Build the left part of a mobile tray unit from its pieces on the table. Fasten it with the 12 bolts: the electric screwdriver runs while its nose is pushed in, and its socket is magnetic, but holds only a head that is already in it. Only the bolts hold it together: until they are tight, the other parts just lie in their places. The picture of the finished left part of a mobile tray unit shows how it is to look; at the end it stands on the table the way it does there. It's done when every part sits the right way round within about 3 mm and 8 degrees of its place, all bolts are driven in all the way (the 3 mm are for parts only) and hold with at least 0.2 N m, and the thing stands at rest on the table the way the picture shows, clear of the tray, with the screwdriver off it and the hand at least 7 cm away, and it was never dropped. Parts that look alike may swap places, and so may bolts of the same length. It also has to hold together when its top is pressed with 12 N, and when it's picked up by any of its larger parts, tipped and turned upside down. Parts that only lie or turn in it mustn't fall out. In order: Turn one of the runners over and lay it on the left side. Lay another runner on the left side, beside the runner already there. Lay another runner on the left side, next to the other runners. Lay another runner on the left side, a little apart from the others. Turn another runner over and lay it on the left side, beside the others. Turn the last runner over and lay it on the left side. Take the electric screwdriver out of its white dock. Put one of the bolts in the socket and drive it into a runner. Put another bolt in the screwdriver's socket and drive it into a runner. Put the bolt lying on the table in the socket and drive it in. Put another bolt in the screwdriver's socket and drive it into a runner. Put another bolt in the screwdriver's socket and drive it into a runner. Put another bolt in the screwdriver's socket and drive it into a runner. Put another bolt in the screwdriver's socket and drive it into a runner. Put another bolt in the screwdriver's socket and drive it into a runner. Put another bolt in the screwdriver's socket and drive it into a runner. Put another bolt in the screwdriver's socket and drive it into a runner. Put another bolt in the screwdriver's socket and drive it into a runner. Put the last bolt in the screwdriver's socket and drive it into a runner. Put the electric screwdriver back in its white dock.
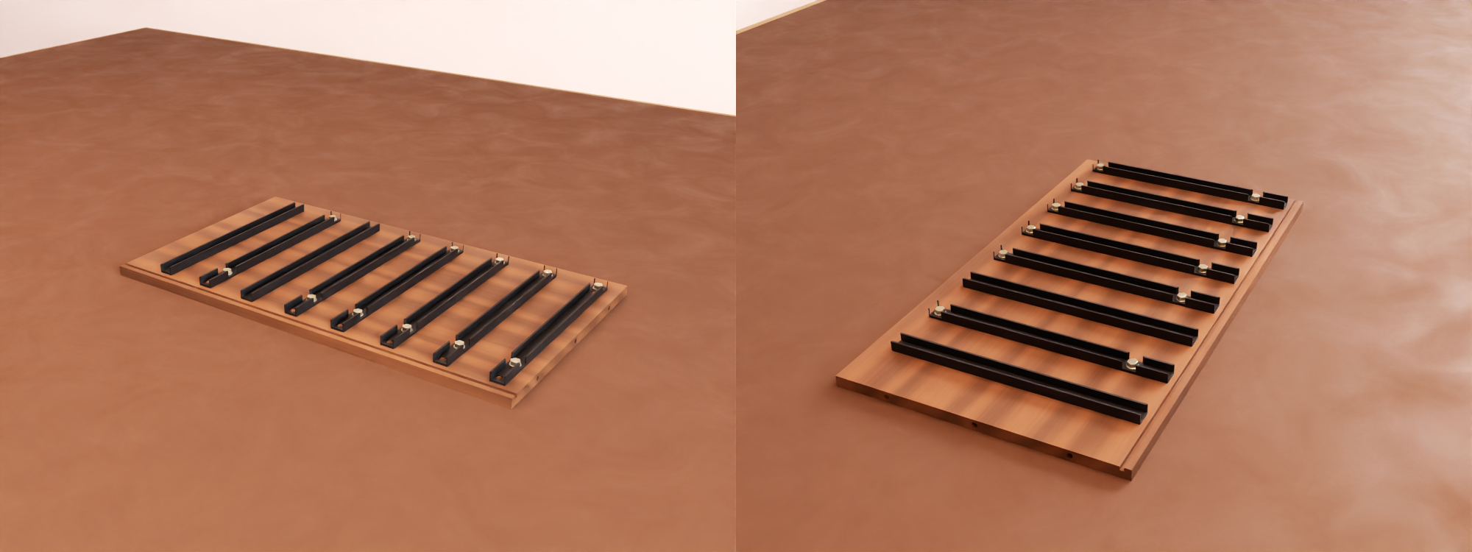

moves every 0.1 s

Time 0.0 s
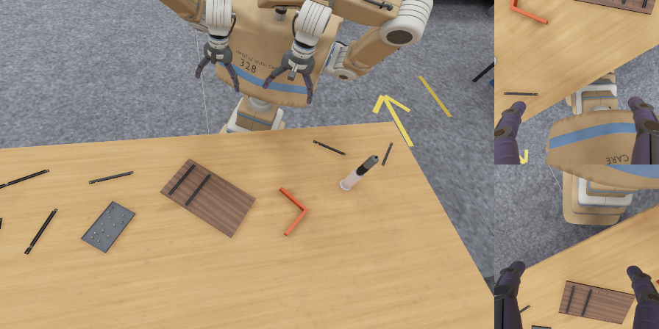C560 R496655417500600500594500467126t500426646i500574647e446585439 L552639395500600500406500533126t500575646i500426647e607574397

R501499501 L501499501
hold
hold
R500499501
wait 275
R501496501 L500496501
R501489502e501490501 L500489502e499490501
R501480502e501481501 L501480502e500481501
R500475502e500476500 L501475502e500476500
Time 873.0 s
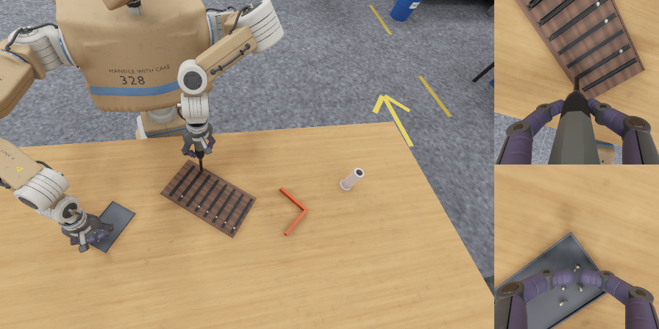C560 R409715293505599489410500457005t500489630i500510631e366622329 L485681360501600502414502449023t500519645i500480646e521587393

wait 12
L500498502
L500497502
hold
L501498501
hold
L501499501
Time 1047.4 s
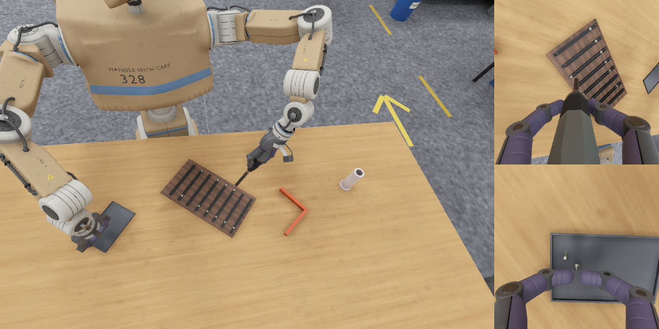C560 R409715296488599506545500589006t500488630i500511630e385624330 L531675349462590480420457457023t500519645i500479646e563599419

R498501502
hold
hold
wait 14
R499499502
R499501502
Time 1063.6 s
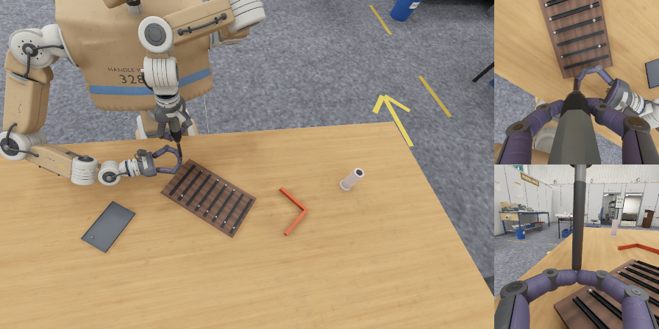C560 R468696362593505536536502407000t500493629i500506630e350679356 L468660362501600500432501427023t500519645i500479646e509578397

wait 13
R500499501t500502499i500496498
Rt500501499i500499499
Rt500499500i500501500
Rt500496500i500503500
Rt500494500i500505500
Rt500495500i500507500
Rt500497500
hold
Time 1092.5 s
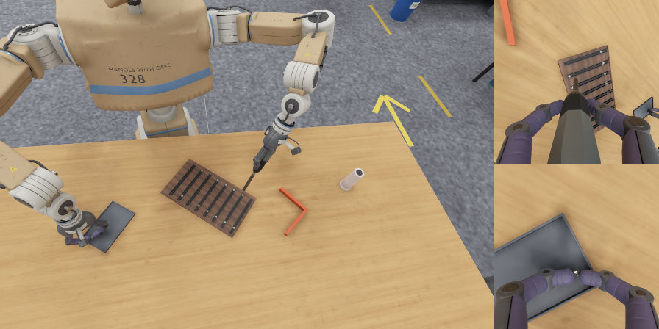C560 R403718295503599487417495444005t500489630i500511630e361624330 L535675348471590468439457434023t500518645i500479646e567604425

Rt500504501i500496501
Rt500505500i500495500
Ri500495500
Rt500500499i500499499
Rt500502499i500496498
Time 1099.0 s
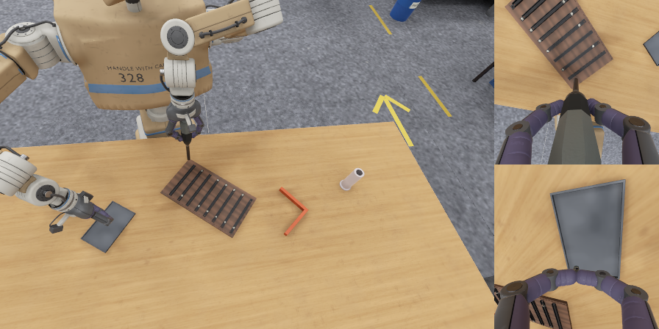C560 R417704309537593503427527562000t500493630i500506631e347627334 L473660361498600497409497458023t500518645i500479646e518578397

R515495515518531490500 L483498507502504498500
R515494514520530491500 L494497504
R515494514522530492500
R515494515523529493500
R514494515523528493500
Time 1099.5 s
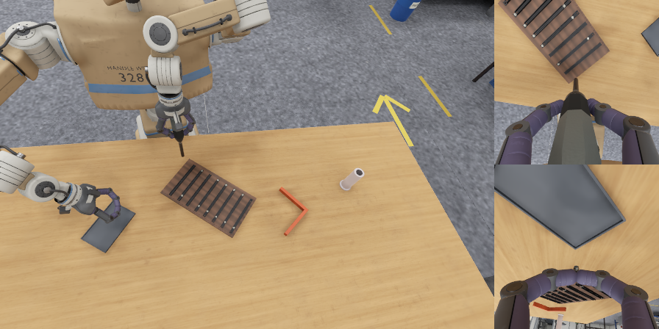C560 R425702317553584511475504597000t500493630i500506631e342633336 L469660362500600499408500461023t500518645i500479646e512578396

R515495514524527493500
R515496514525526494500
R515497513526525495500
R515498514528525495500
R515499513528524495500
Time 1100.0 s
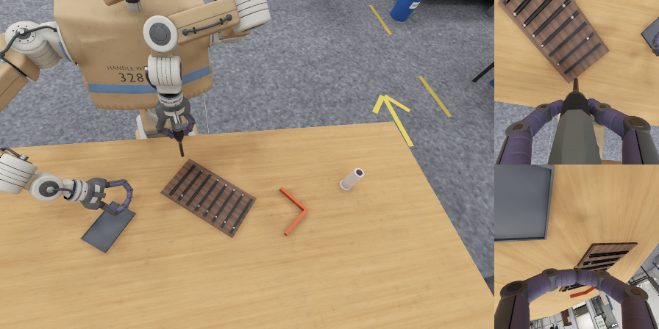C560 R433700324566573519519459589000t500493630i500506631e340641339 L469660362500600499408500461023t500518645i500479646e512578396

R515499514529523495500e497515504
R514499515529522496500
R514499516530522496500
R515499516530521497500
R515500516532518497500
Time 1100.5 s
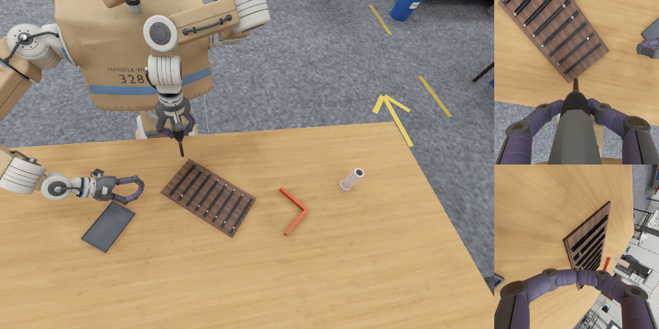C560 R441700332578557524545421542000t500493630i500506631e338649342 L469660362500600499408500461023t500518645i500479646e512579397

R514500515533516498500
R513499514533515498500
R514499514534515498500
R515500515535514499500
R515499516535514499500
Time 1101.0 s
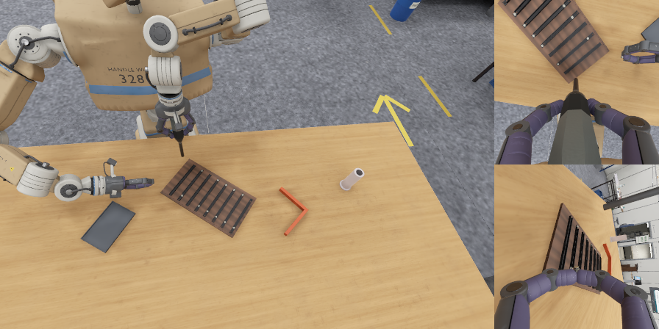C560 R448700339586540531548415476000t500493630i500506631e340659346 L469660362500600499408500461023t500518645i500479646e512579397

R516500515534512499500
R516501514535510500500
R517501514536507501500
R517501514537506501500e515517505
R516501513536505500500
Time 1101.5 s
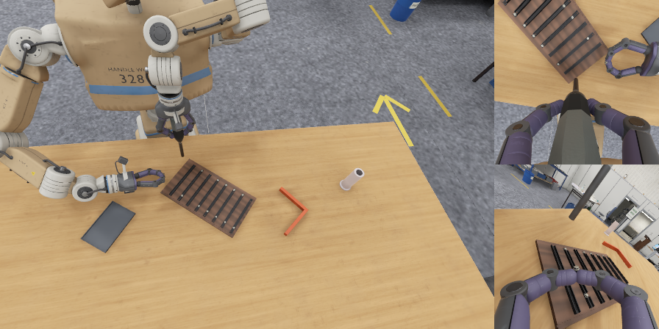C560 R456701346591521536542451424000t500493630i500506631e345670350 L469660362500600499408500461023t500518645i500479646e512579397

R516501515537505500500
R516500516532505501500
R516498517525504501500
R518496517517503500500
R520494517510502500500
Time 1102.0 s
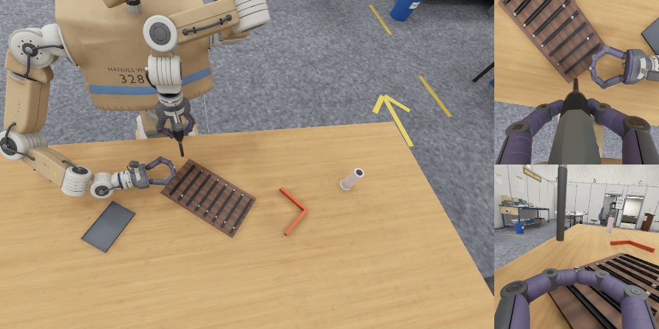C560 R464701354593505536536497407000t500493630i500506631e351679357 L469660363500600499408500461023t500518645i500479646e512579397

R519492516
R516492515
R511494511500500500500
hold
R501498502
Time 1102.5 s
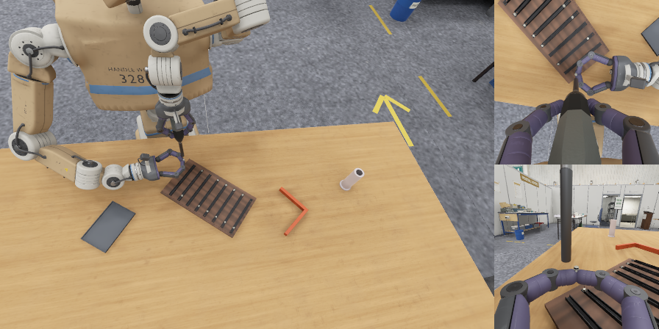C560 R471698360593504536536501407000t500493630i500506631e355682359 L469660363500600499408500461023t500518645i500479646e512579397

hold
hold
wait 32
R499497503500503500500i500495496
R498496506500507500500
R498496508500509500500 L500498502
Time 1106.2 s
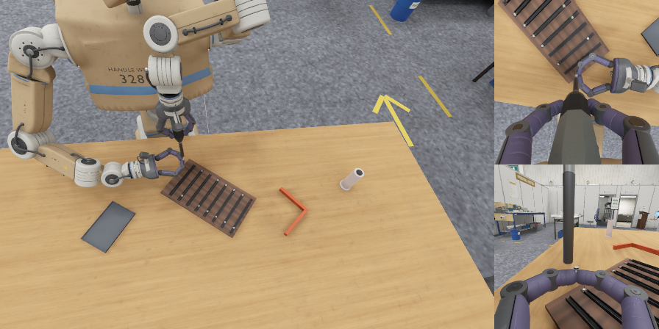C560 R470697361595504531531501405000t500493630i500506630e352683362 L469660362500600499408500461023t500518645i500479646e512579397

R499496508501508500500
R499497505501506500500i500495497
hold
hold
hold
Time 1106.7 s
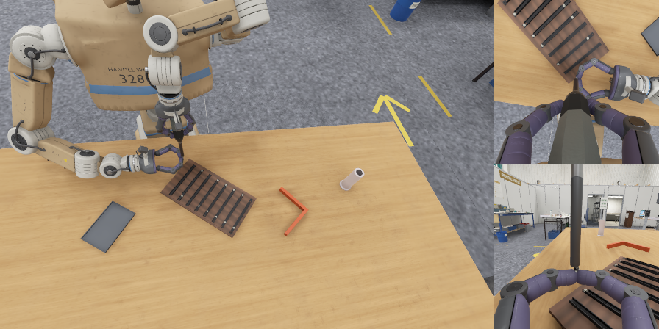C560 R470697362597503523523502403000t500493629i500506630e349685366 L469660363500600499408500461023t500518645i500479646e512579397

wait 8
R500498502
hold
R500498502
R500498502
R501497502
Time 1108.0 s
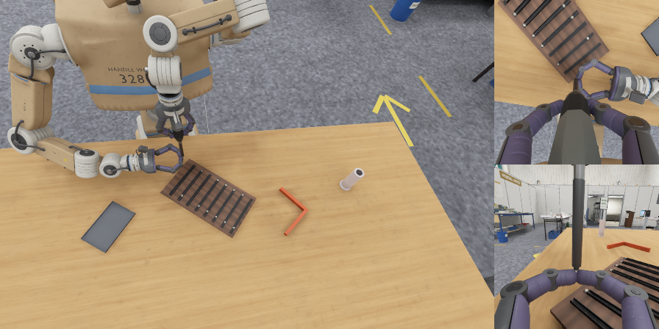C560 R469696363597503523523502403000t500493629i500506630e349685367 L469660363500600499408500461023t500518645i500479646e512579397

R501497502
hold
R500498501
R500498501
Li500534483
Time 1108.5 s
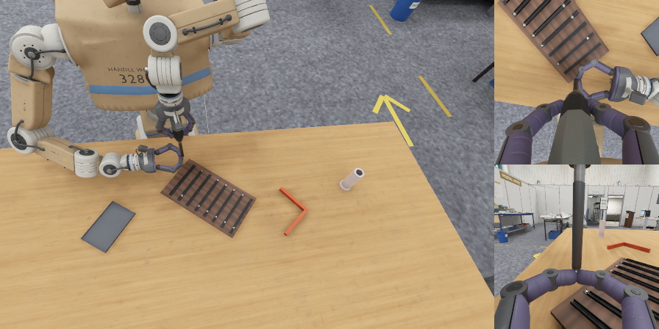C560 R470696363597503523523502403000t500493629i500506630e349685367 L469660363500600499408500461023t500518645i500479646e512579397

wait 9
R500498501
Rt500501499i500497498
R500499501t500500499i500499500
Rt500498500i500502500
Rt500496500i500505500
Rt500494501i500508500
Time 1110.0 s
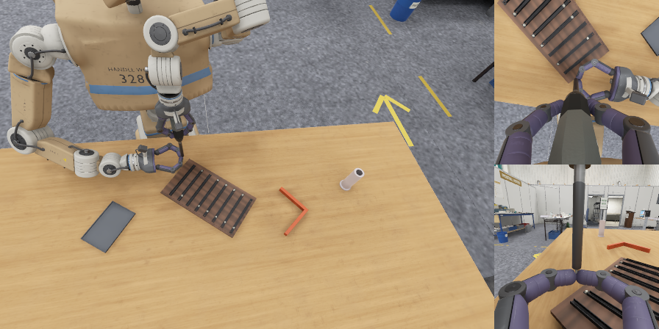C560 R469696363597503523523502403000t500491629i500508630e349685367 L469660363500600499408499461023t500518645i500479646e512579397

hold
Rt500497500
hold
Rt500499500
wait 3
R497499500 L503496499
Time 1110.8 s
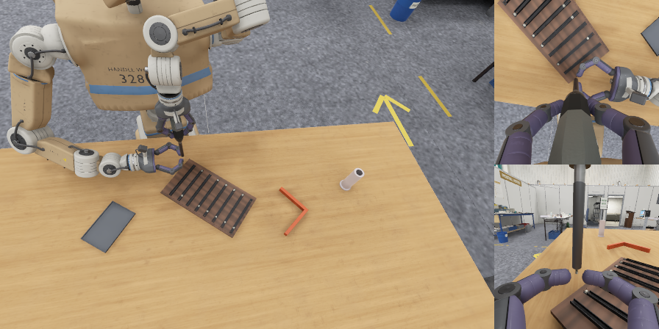C560 R469696363597503523523502403012t500485630i500514631e349685367 L469660363500600499408500461023t500518645i500479646e512579397

R489500498 L509493496
R481497495 L520495491
R475490491 L534502484
R471483486 L542507480
R465477481 L547507478
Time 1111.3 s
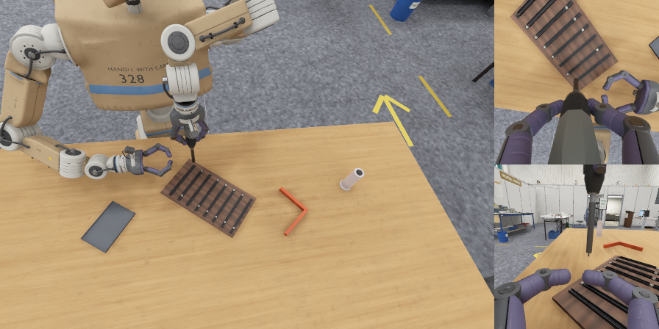C560 R459693358597504523523502403012t500485630i500514631e340681366 L481661356500600499408499461023t500518645i500479646e519580397

R460474479 L546506479
R456473478e468469495 L546508479
R456476478 L545509480
R457481478 L546509479
R459486479 L546508479
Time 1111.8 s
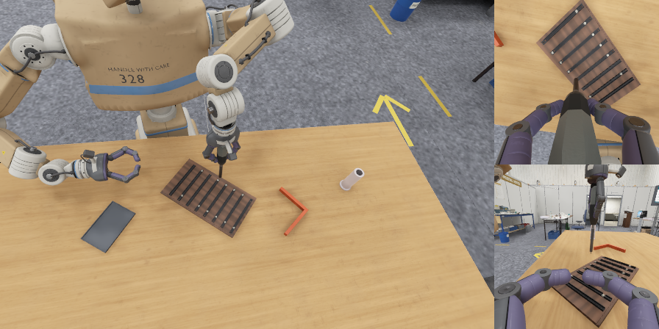C560 R437681345597504523523502403012t500485630i500514631e323665364 L506666345499600499408499461023t500518645i500479646e527584397

R459487478 L546508479
R464489480 L543509481499500499500
R473492484 L538509483
R485496491 L530509487
R494497497 L520509492
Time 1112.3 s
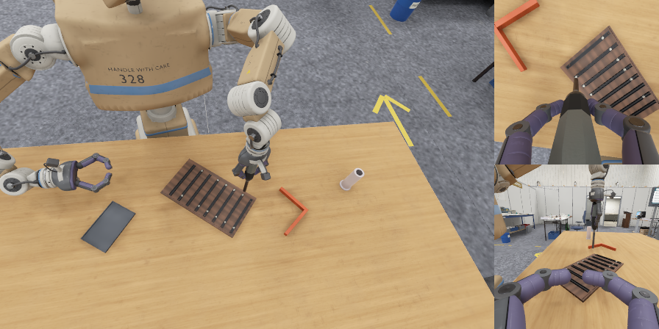C560 R422677335597504523523502403012t500485630i500514631e317656365 L527671336500600499408499461023t500518645i500479646e529590393

L513510496
L509510497
L508510497e499515492
L508509497
L506507499
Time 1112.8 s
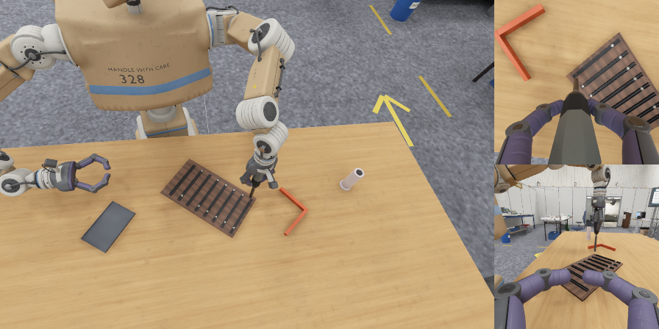C560 R421677335597503523523502403012t500485630i500514631e317656365 L532678333500600499408500461023t500518645i500479646e530596391

hold
L501499502
hold
hold
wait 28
L500501502
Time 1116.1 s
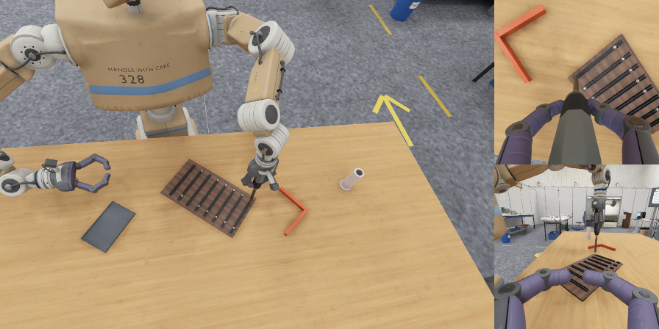C560 R421677335597503523523502403012t500485630i500514631e317656365 L533679333500600499408500461023t500518645i500479646e530597390

L500504502
L500504502
L500502502
L500500502
hold
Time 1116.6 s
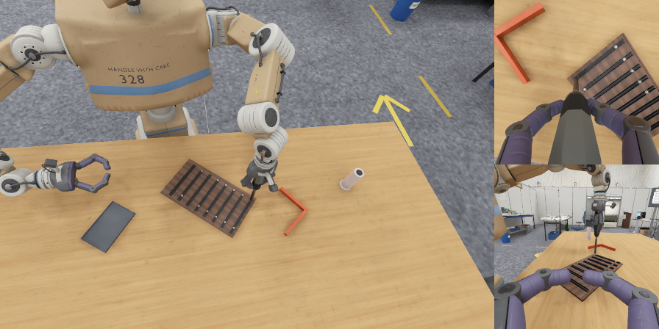C560 R421677335597503523523502403012t500485630i500514631e317656365 L533681333500600499408500461023t500518645i500479646e530598390

L500499502
L500500502
hold
hold
hold
